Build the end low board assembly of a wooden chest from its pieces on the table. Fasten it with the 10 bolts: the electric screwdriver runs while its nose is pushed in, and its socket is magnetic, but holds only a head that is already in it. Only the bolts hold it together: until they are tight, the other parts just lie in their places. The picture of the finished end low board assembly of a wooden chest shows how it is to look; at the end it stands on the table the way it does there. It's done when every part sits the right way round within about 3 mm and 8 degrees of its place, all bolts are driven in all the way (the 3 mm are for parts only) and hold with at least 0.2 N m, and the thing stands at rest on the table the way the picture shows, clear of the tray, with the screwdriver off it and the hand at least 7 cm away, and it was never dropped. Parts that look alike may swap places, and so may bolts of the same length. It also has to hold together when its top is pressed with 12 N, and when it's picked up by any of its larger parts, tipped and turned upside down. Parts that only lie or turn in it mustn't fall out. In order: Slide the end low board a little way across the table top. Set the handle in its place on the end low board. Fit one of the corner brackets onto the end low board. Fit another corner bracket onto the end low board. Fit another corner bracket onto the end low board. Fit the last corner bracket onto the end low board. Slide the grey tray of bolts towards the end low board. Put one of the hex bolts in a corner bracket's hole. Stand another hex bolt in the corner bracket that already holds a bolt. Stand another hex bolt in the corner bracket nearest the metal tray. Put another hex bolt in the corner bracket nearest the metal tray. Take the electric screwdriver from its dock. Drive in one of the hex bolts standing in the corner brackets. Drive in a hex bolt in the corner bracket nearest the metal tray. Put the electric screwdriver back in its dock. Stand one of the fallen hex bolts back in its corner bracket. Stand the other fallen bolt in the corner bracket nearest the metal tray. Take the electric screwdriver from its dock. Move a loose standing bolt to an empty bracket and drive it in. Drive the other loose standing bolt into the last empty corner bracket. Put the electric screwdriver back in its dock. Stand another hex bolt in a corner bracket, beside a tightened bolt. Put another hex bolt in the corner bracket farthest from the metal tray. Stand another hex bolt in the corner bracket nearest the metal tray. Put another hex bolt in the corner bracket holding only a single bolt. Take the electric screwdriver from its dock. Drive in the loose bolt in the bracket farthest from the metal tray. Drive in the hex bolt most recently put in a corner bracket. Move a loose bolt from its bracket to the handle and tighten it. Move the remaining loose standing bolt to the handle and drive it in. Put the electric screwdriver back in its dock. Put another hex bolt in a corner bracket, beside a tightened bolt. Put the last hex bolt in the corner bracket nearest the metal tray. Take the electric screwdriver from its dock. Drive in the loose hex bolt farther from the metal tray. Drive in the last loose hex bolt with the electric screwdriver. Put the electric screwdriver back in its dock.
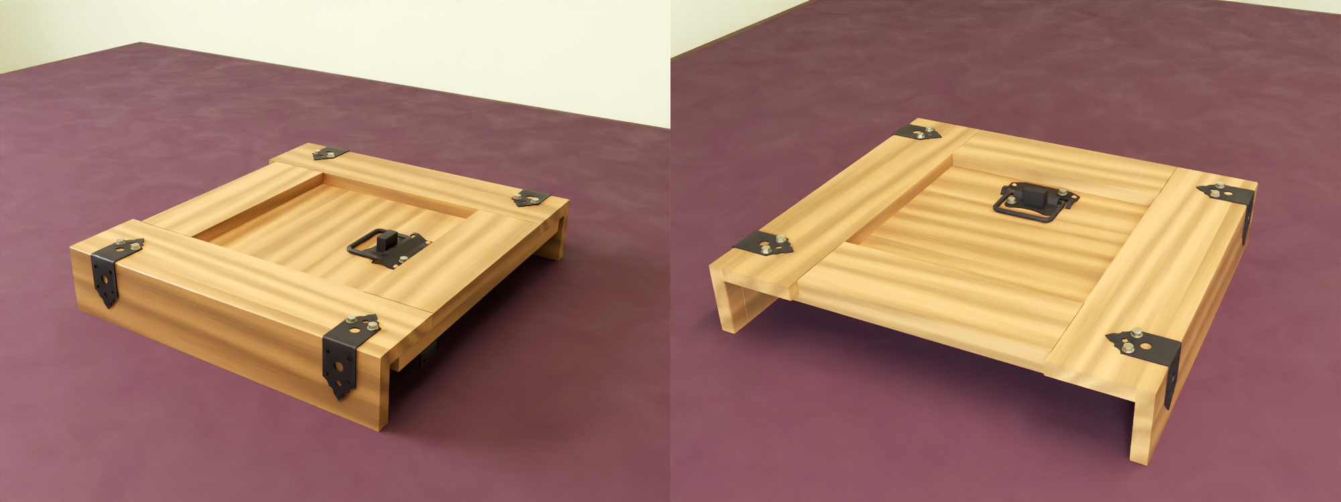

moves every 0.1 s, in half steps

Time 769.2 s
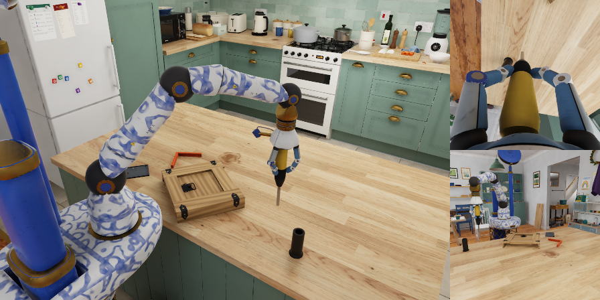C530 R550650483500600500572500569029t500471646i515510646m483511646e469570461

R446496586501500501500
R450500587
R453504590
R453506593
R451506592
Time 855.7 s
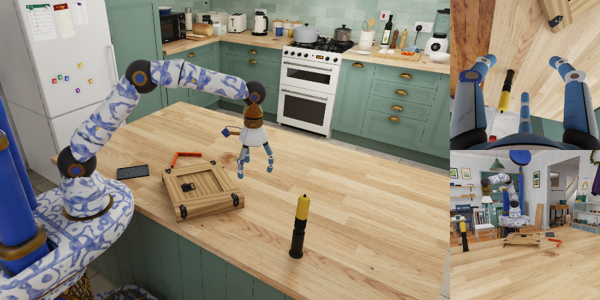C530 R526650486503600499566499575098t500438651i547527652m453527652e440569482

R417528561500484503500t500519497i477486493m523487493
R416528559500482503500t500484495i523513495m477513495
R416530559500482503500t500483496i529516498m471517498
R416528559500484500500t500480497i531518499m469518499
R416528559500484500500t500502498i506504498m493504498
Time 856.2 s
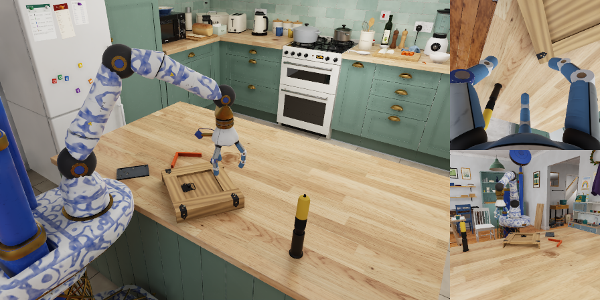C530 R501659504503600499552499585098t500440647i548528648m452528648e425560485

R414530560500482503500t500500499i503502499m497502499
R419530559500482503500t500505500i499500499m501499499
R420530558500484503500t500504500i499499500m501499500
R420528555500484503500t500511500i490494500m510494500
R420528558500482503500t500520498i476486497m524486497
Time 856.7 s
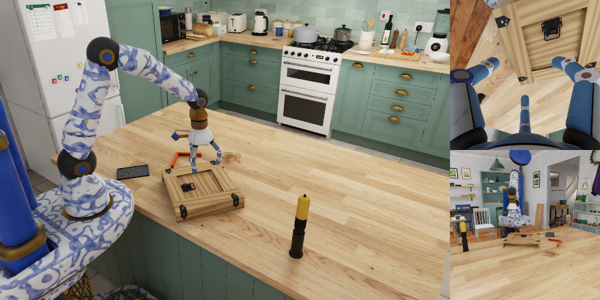C530 R478667520502600499538500593094t500447646i548528647m452528647e415556487

R420528558501482501500t500523497i472484495m528484495
R417528558500482500500t500532491i463478485m537479485
R416528559499484501500t500495501i507504501m493504501
R419528559500484503500
R420530558501482501500t500487503i511507498m489506498
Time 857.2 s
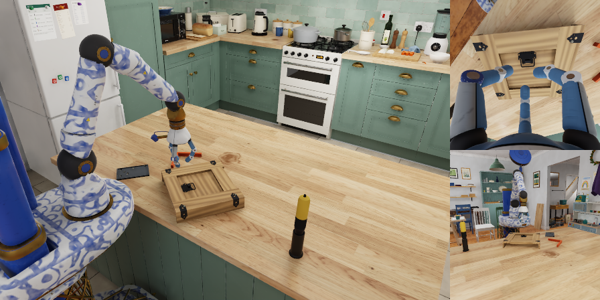C530 R455675536502600498522501597051t500463645i528516644m473516644e409555491

R420530558501482501500t500503493i501501490m499501490
R419528559501482501500t500503495i502501498m497501498
R419528559501484501500t500501496i502501498m498501498
R417526558501484501500t500501495i500500496m501500496
R419526559501482501500i497498494m503498494
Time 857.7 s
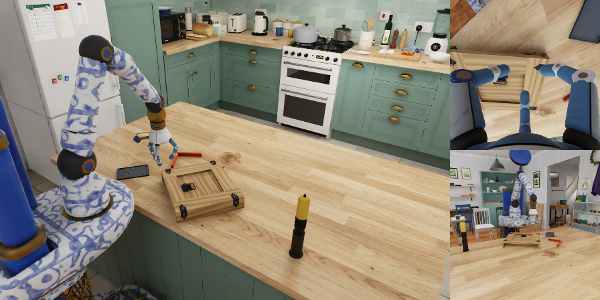C530 R435682550502600499508501600056t500463640i531518639m469518639e405557500

R420524561501482501500t500505493i497498495m503498495
R418526562501482501500t500502496i496498498m504498498
R416528562501482501500t500504497i496498499m504498499
R416528559501482501500t500508500i495497500m505497500
R417530555501484501500t500509500i494496500m506496500
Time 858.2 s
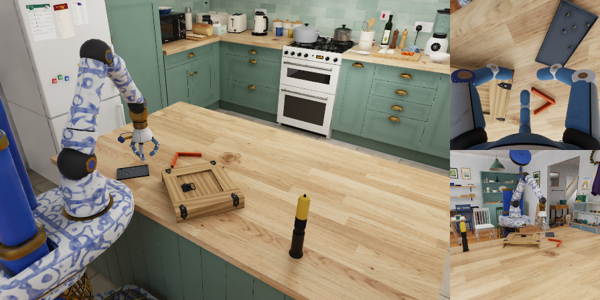C530 R412689566501600499491501600044t500469632i525515633m475515633e400563512

R417532555501484501500t500508500i496497500m504497500
R417532558501482501500t500506500i494497500m506497500
R421532556501482501500t500509500m505498500
R427536551501482501500t500502500i495498500m505498500
R451548535t500502500i496497500m505497500
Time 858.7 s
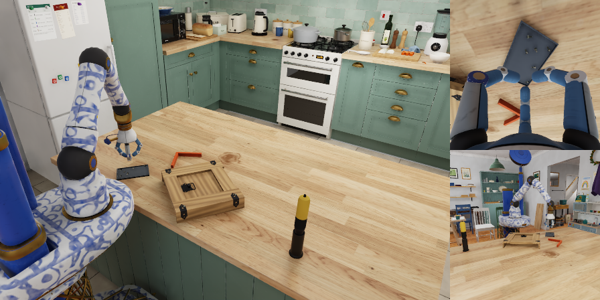C530 R388699582501600499474501597022t500483633i517510633m483510633e392573525

R475558517t500502500i496497500m504497500
R493552507t500504497i494496496m506496496
R499538501t500511493i485492489m514492489
R500520500t500516488i479488481m521488481
Rt500512493i486492489m514492489
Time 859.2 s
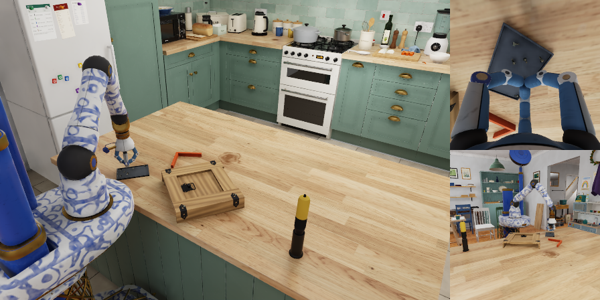C530 R384711585500600499473501596000t500491627i506503626m494503626e390580533

Rt500494505i507504506m493504506
hold
Rt500494505
Rt500497502m496503503
hold
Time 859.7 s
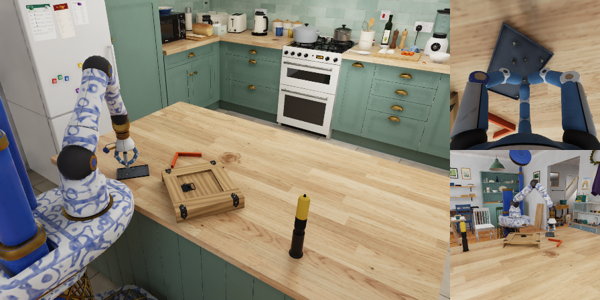C530 R384711585500600500473501596013t500485632i513507632m487507632e390580533

hold
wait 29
R497502497
R490510490500504500500
R485516484500508500500
R482516481500510500500m501500500
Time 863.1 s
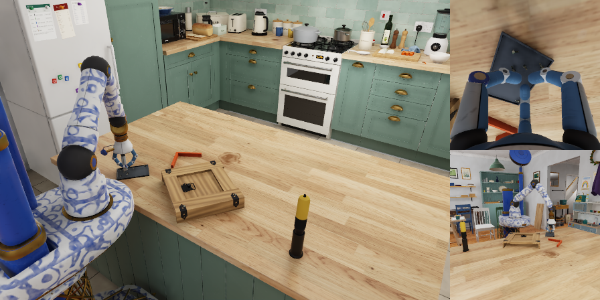C530 R382713583500600500476500597014t500485632i513507632m487508633e389580533

R484516482500508500500
R488516490500506500500
R494514497
R499512499
R500510500
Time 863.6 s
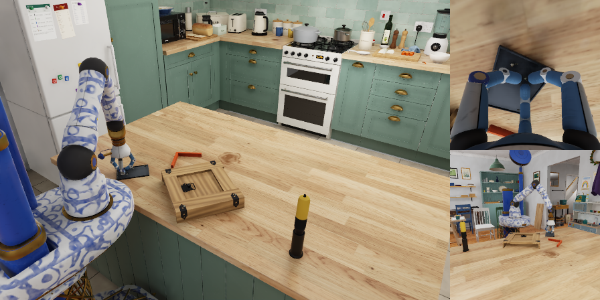C530 R380717581500600499480501598014t500485632i513507632m488508633e387582534

hold
hold
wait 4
R500502500
R500504500
R500504500
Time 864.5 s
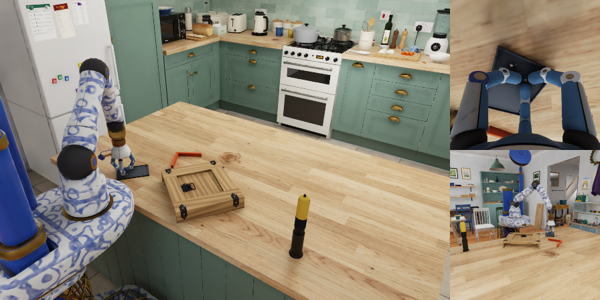C530 R380718581500600499480501598014t500485632i513507632m488508633e387583535

R500504500
R501506499
R501506499
R500504500
R500500500t500501500m499500500
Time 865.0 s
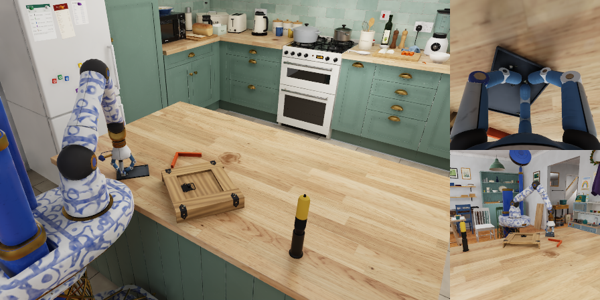C530 R380719581500600500480501598013t500485632i513507632m488507632e387584535

hold
Ri500500501
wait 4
Rt500503500i497499500m502498500
Rt500504500i496498500m504498500
Rt500504500i496498500m504498500
Rt500504500i496498500m504498500
Rt500504500i496498500m504498500
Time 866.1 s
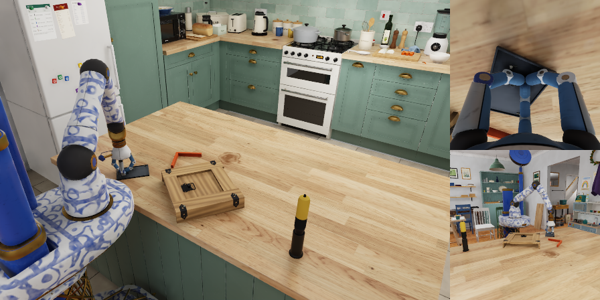C530 R380719581500600500480501598003t500491632i508505632m491505632e387584535

Rt500504500i496498500m504498500
Rt500500499i499499499m501499499
R499502499t500502498i496498497m504498497
Ri496498496m504497496
Rm504498497
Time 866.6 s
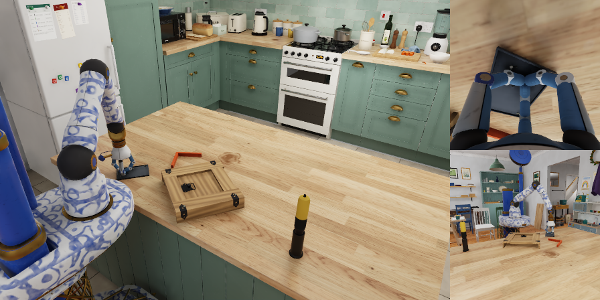C530 R380719581500600500480501598001t500492632i507504632m492504632e386584535

hold
Ri497499498
Rm503498498
R500498500
R500490500
